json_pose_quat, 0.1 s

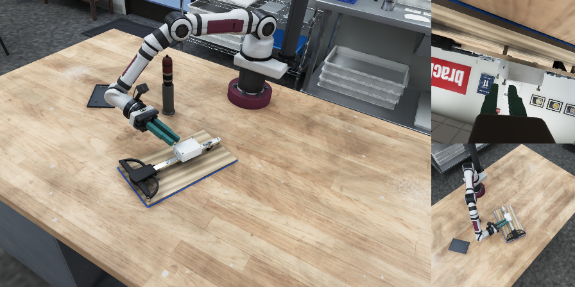R 453 -41 837, 13 98 -18, -98 11 -15, 15. Camera 1030 378 1448, -68 -33 -66, -50 86 8
{"arm": {"position": [0.453, -0.041, 0.837], "rotation": [0.515, -0.547, 0.537, 0.383], "gripper": 0.015}}

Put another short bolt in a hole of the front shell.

{"arm": {"position": [0.453, -0.041, 0.846]}}
